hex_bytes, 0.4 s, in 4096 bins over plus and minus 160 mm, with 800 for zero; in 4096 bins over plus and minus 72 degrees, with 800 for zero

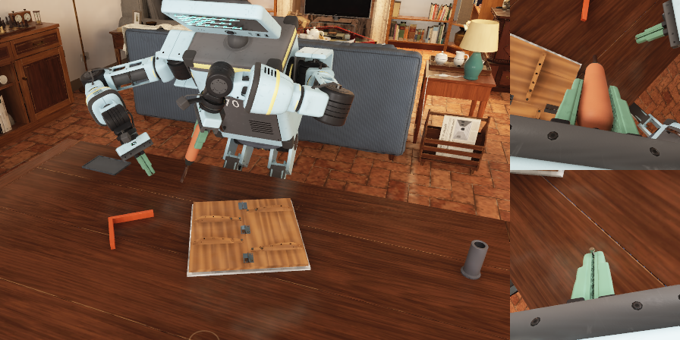R -347 723 1254, 50 82 -28, -78 30 -54, 2. L -160 532 1104, -36 91 20, -26 -30 92, 32. Base. Camera 784, 0 50 87, 100 -1 0

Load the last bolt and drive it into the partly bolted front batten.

A6879195A8358EB54AFFF8C69FF94979486392AFEE800800800
